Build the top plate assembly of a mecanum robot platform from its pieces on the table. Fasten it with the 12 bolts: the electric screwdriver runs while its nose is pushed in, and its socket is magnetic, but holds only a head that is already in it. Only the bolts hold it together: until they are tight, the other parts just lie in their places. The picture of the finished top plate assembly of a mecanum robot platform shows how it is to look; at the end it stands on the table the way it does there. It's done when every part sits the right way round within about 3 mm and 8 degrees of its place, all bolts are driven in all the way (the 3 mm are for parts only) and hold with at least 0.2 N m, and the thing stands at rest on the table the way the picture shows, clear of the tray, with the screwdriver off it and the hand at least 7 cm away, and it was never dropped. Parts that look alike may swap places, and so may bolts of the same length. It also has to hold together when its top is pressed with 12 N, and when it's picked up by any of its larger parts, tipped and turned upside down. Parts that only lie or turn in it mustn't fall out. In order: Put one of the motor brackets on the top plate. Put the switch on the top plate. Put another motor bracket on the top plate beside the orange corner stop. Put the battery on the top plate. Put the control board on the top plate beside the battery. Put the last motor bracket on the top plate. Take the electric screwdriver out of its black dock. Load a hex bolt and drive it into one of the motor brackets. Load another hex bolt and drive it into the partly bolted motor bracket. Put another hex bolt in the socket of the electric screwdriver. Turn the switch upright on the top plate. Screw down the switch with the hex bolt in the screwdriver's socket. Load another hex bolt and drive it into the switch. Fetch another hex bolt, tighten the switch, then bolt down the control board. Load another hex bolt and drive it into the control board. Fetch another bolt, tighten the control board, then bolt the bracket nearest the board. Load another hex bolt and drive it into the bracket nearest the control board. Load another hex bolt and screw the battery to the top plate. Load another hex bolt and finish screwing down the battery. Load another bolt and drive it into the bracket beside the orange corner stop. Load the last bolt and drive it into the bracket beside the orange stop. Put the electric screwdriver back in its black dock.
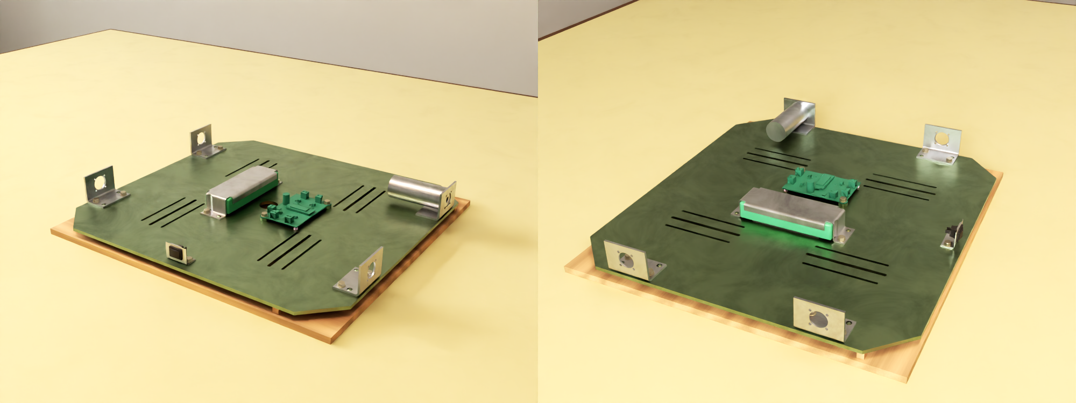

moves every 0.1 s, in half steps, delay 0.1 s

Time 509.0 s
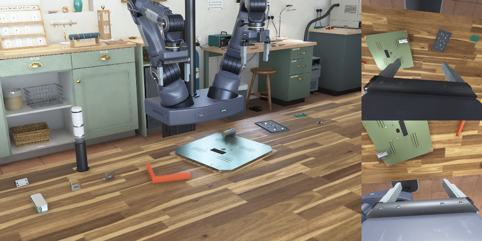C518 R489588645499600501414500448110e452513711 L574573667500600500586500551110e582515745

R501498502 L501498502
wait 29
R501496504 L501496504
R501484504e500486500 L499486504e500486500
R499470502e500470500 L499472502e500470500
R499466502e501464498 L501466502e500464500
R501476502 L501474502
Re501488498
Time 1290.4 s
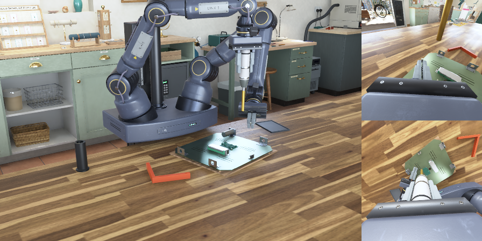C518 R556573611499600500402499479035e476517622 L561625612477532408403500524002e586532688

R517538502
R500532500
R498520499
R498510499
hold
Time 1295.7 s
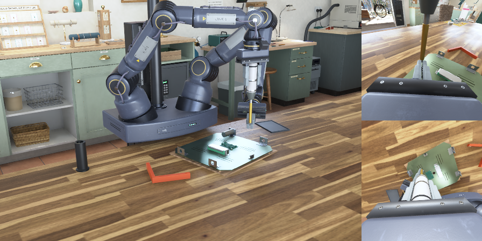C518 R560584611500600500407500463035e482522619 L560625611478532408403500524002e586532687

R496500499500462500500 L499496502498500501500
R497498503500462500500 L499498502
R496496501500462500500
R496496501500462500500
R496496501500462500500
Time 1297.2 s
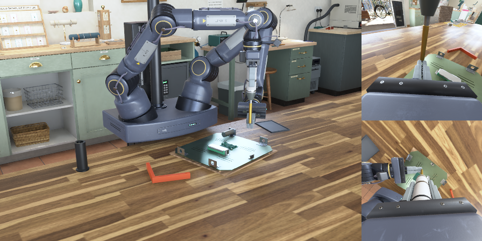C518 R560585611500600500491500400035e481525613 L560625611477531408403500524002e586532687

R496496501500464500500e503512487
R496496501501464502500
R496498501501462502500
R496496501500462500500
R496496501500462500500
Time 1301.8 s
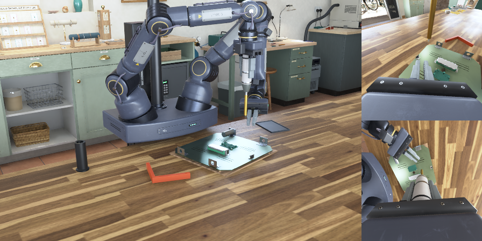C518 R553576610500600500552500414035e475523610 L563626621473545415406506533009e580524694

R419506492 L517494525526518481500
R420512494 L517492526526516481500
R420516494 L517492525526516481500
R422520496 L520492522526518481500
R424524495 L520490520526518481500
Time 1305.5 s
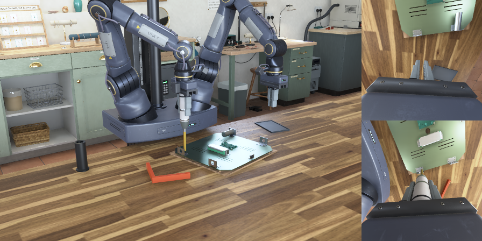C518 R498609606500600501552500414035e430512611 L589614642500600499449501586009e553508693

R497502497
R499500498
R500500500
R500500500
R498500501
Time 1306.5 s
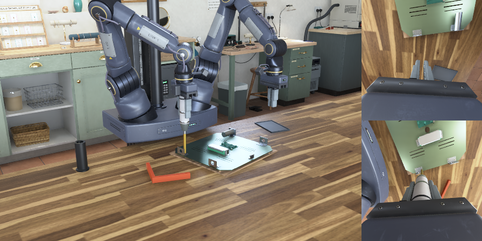C518 R498611605500600501552501414035e431512610 L589614642500600499449501586009e553508693

hold
hold
R500500500
hold
R498500501
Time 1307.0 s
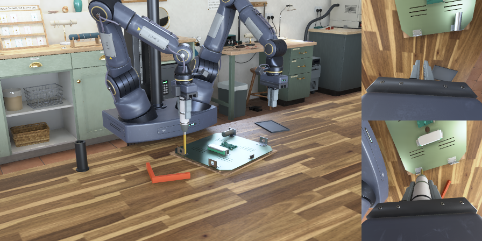C518 R498612605500600501552501414035e431512610 L588614642500600499449501586009e553508693

hold
hold
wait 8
R499500502
hold
R499504502
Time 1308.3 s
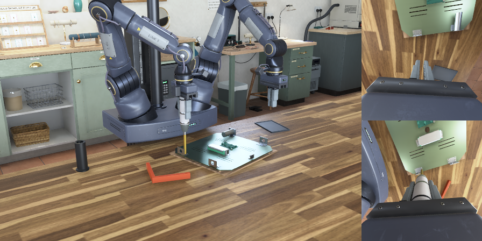C518 R498612605500600500552500414035e431512610 L588614642500600499449501586009e553508693

R498506501
R498508501
R500508500
hold
R499506502
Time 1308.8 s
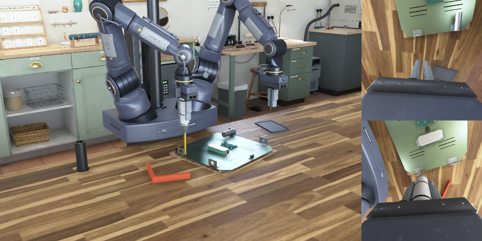C518 R498613605500600501552501414035e432513609 L588614642500600499449501586009e553508693

hold
hold
hold
hold
R498506501
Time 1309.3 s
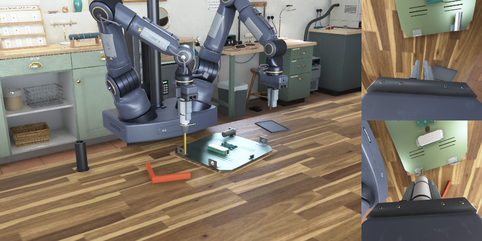C518 R498613605500600500552500414035e432513609 L588614642500600499449501586009e553508693

hold
hold
hold
hold
hold
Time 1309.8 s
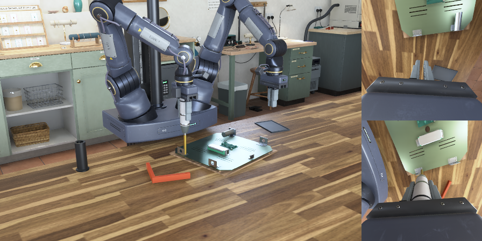C518 R498614605500600501552501414035e432513609 L588614642500600499449501586009e553508693

R499506502
hold
hold
hold
hold
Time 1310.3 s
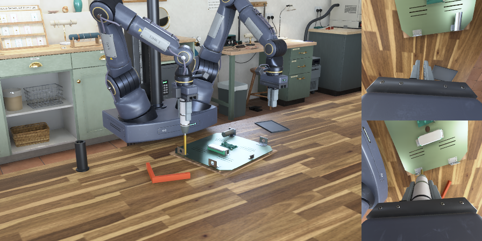C518 R498614605500600500552500414035e432513609 L588614642500600499449501586009e553508693

hold
hold
hold
hold
R499506502
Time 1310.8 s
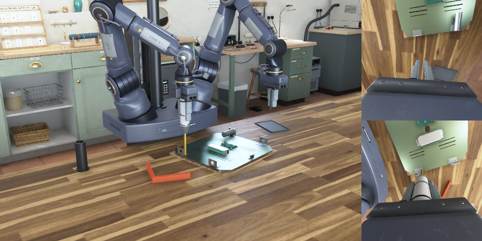C518 R498614605500600500552500414035e432513609 L588614642500600499449501586009e553508693

hold
hold
R496504501
hold
hold
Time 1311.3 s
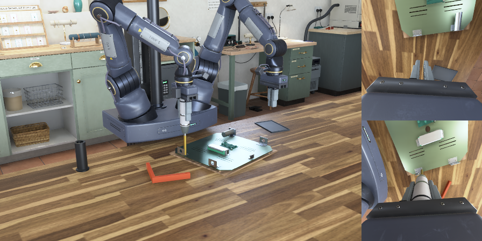C518 R498614605500600500552500415035e432513609 L589614642500600499449501586009e553508693

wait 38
R499500502
R498492501
R499478502
R499460502
R490438501
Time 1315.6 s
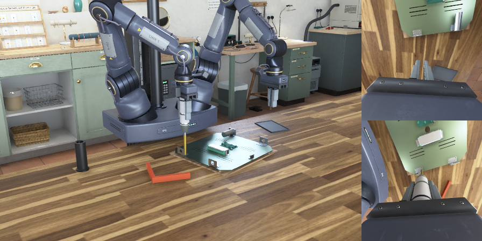C518 R498612605500600501552501414035e431512610 L589614642500600499449501586009e553508693

R470426496
R446422492
R424432487
R409444485
R402450482
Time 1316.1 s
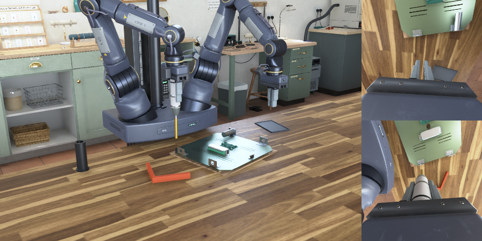C518 R487594603500600500552500414035e417508625 L588614642500600499449501586009e553508693

R402458482
R402464481
R400468481498500501500
R402470482
R400474481
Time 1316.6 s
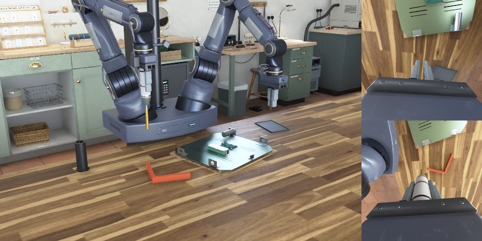C518 R461583598501600500552500414035e407507652 L588614642500600499449501586009e553508693

R398476482
R398476482
R397478480
R397482478
R393486481
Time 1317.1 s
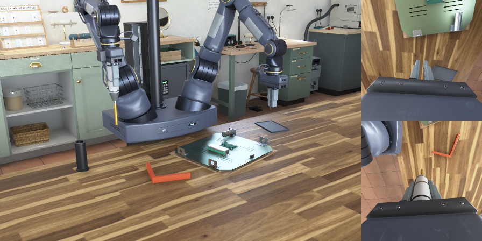C518 R433577593501600500552500414035e406508665 L588614642500600499449501586009e553508693

R398494482
R400504481
R415518485
R444534492
R468540496
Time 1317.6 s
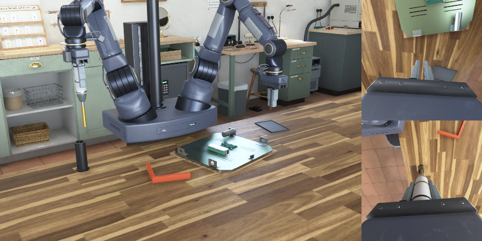C518 R407578588501600500552500414035e407508665 L588614642500600499449501586009e553508693

R487530497
R498516499
hold
hold
hold
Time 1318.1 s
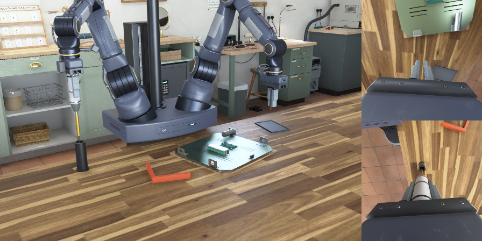C518 R403585587500600500552500414035e408507662 L588614642500600499449501586009e553508693

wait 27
R499498502
R499504502
R499514502
R501530502
R502542501
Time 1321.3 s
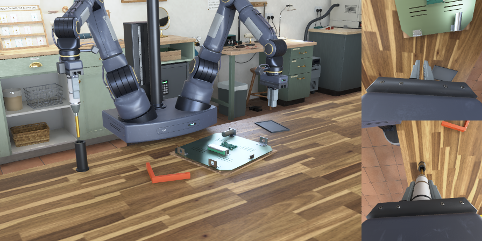C518 R403587587500600500551500414035e408507662 L588614642500600499449501586009e553508693

R502552501
R502560499
R500560500
R498556501
R499548502
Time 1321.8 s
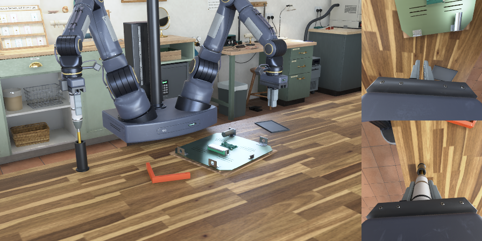C518 R403602586501600500552500414035e409506655 L588614642500600499449501586009e553508693

R499534504
R499522504
R499512502
R499506502
R501506502
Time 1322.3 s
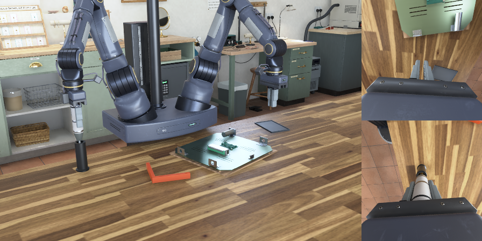C518 R403612587500600500552500414035e410506648 L588614642500600499449501586009e553508693

R501506502
R499504502
R499504502
R501504502
R501504502
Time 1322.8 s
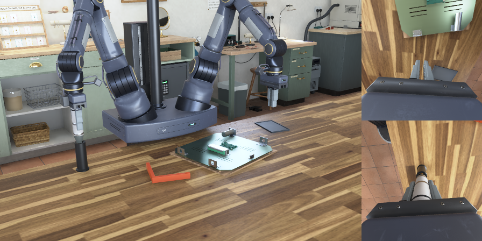C518 R403614587500600500552500414035e410506646 L588614642500600499449501586009e553508693

R499502502
R499502502
R499504502
hold
hold
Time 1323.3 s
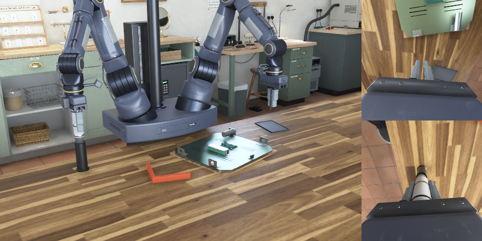C518 R403616587501600500552500414035e410506645 L588614642500600499449501586009e553508693

hold
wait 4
R499500502500500500525
hold
hold
hold
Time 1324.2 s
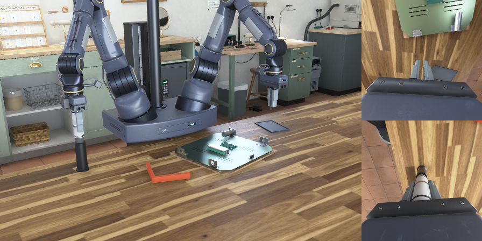C518 R403616587501600500552500414039e410506645 L588614642500600499449501586009e553508693

hold
hold
R501496502
R501484502
R501468502
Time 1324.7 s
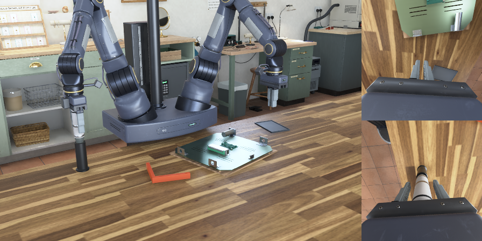C518 R403616587501600501552500414060e410506645 L588614642500600499449501586009e553508693

R501444502
R498422501
R499412502e499502552
R499410504
R499420504500500500500
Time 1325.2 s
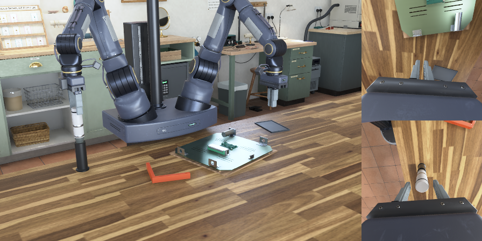C518 R403597587501600500552500414060e409506657 L588614642500600499449501586009e553508693

R501434502
R501456502
R501476502
R500490500
R500496500
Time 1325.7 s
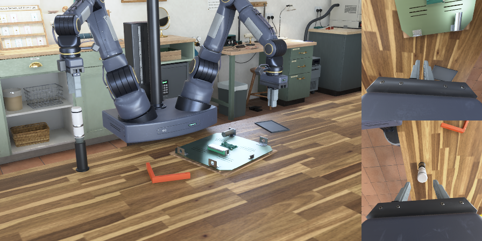C518 R403584587501600500552500414060e408507663 L588614642500600499449501586009e553508693

hold
hold
hold
hold
hold
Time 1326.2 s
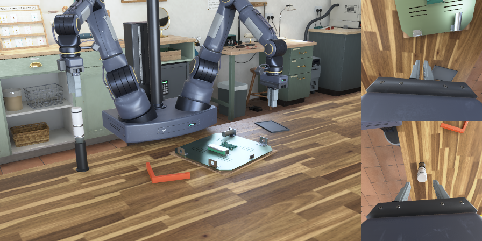C518 R404584587501600500552500414060e408507663 L588614642500600499449501586009e553508693

hold
hold
hold
hold
hold
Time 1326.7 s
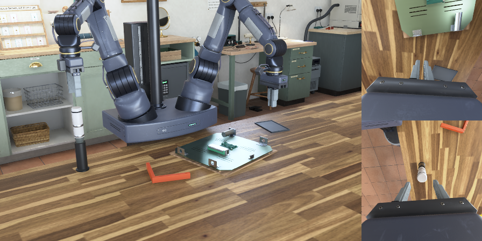C518 R404584587501600500552500414060e408507663 L588614642500600499449501586009e553508693

done
